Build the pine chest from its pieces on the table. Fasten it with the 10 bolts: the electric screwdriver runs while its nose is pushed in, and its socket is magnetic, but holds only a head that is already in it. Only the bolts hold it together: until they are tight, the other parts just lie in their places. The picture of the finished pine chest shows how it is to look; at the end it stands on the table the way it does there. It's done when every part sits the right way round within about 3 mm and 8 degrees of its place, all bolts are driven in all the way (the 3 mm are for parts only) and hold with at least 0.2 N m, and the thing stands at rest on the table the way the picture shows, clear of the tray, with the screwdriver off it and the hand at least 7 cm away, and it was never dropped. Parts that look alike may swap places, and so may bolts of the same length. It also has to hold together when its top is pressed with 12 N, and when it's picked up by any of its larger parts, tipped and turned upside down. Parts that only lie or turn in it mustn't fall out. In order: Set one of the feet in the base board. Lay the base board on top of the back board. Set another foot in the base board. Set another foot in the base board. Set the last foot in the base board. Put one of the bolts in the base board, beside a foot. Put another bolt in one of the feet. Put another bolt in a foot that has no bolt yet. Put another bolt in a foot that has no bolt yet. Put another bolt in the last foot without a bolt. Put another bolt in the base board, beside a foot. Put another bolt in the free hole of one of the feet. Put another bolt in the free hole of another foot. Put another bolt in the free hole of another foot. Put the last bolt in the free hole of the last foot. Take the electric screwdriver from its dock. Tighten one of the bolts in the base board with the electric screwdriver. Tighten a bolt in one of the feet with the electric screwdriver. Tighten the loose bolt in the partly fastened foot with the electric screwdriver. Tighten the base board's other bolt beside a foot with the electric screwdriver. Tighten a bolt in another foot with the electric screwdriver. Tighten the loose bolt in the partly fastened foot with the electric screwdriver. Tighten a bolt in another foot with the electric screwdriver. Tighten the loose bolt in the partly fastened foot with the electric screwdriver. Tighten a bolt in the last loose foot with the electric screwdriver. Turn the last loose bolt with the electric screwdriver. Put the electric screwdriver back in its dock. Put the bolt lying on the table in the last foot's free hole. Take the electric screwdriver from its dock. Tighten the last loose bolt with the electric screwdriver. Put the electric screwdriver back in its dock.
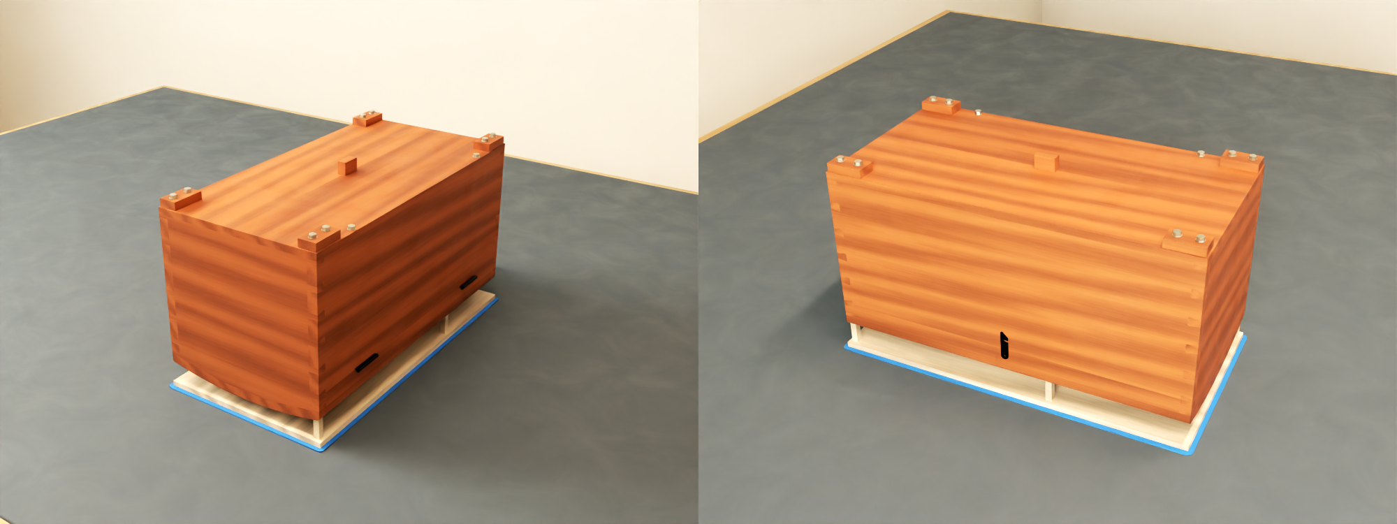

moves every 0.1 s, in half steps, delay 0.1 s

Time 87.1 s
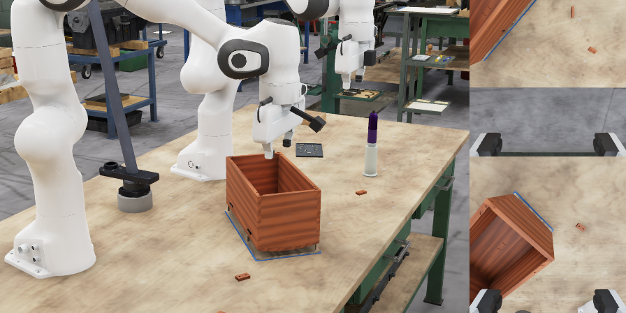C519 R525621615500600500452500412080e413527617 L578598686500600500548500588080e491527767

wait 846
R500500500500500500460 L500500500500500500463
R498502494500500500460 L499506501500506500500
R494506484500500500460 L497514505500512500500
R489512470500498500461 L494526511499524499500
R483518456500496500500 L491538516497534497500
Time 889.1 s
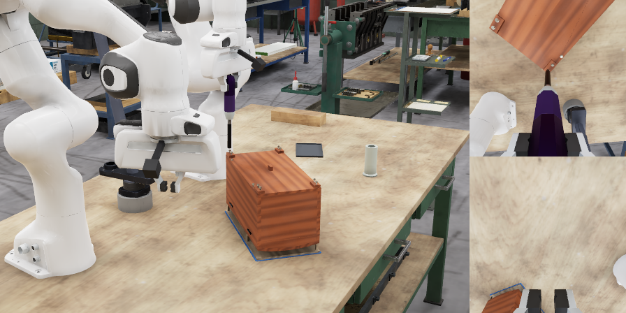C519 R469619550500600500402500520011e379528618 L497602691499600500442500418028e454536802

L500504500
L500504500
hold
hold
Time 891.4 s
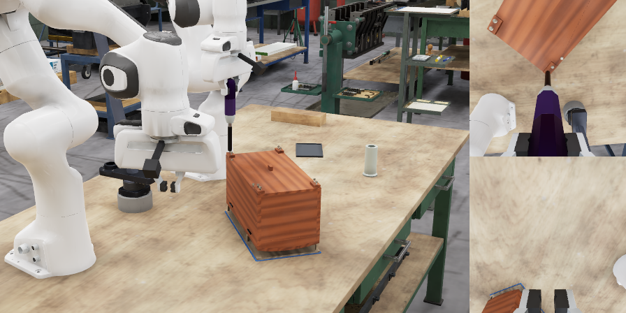C519 R469619550500600500402500520011e379528618 L497605691499600501442500418028e454536801

hold
hold
L501508501
hold
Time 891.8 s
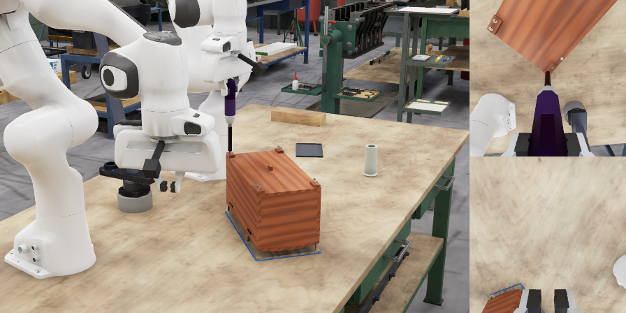C519 R469619550500600500402500520011e379528618 L497605691499600501442500418028e454536801

hold
L499508501
hold
L500508500
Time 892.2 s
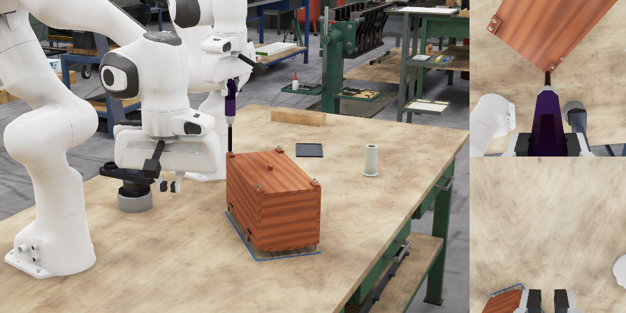C519 R469619550500600500402500520011e379528618 L497605691499600500442500418028e454536802

hold
hold
hold
hold
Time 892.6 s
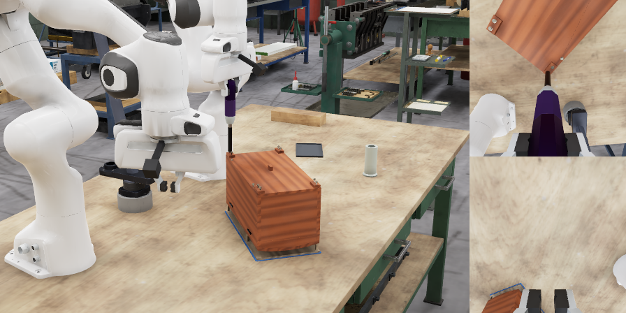C519 R469619550500600500402500520011e379528618 L497605691499600501442500418028e454536801

L500508500
hold
hold
hold
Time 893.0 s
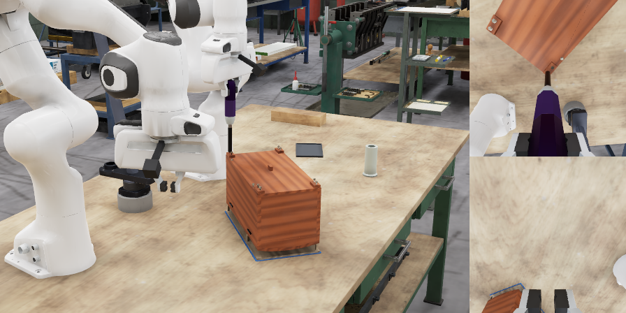C519 R469619550500600500402500520011e379528618 L497605690499600501442500418028e454536801

hold
L501508501
hold
L500508500
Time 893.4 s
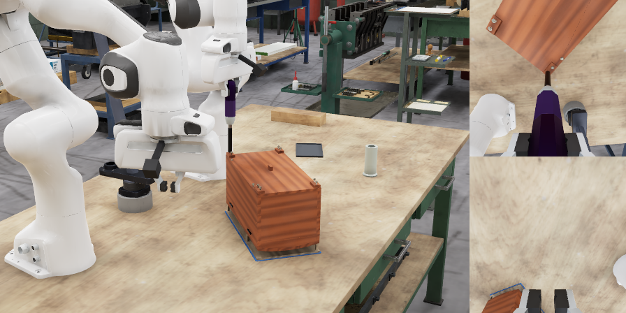C519 R469619550500600500402500520011e379528618 L497605691499600501442500418028e455536801

hold
hold
L500508503
hold
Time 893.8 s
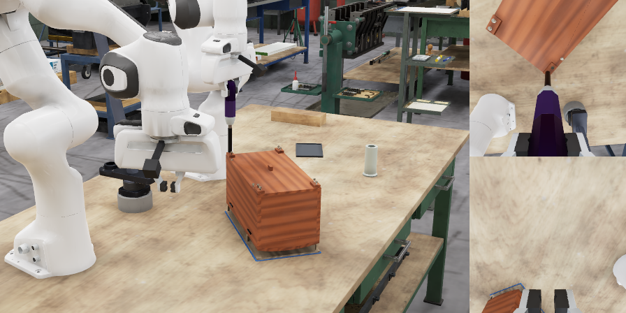C519 R469619550500600500402500520011e379528618 L497606691499600501442500418028e454536801

L500508500
L500508500
hold
hold
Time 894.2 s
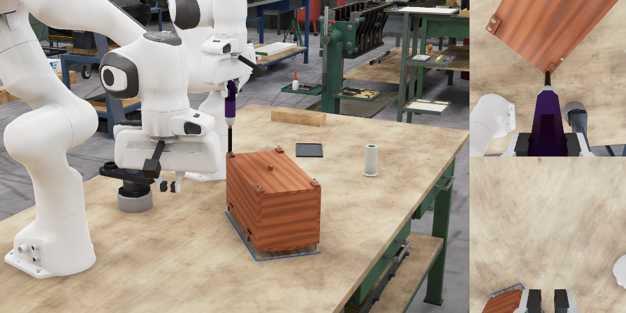C519 R469619550500600500402500520011e379528618 L497606691499600501442500418028e454536801

L500508500
hold
hold
hold
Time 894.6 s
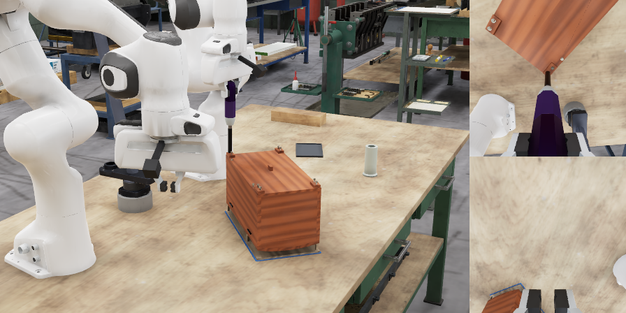C519 R469619550500600500402500520011e379528618 L497606691499600501443500418028e454536801

hold
hold
hold
hold
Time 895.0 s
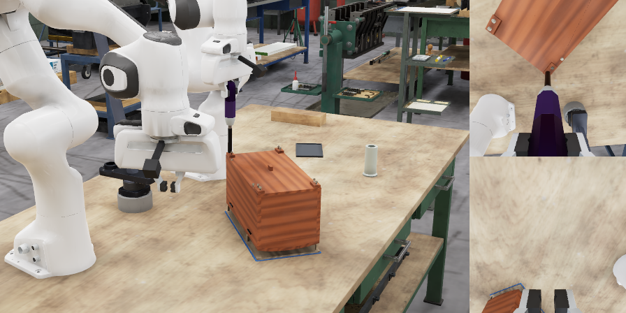C519 R469619550500600500402500520011e379528618 L497606690499600501442500418028e455536801

hold
hold
hold
hold
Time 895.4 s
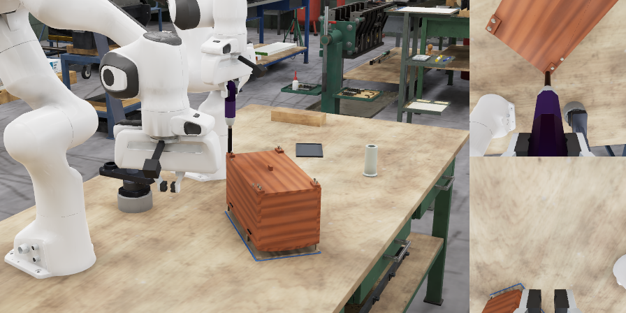C519 R469619550500600500402500520011e379528618 L497606690499600501442500418028e455536801

hold
hold
L500502500
L500496500
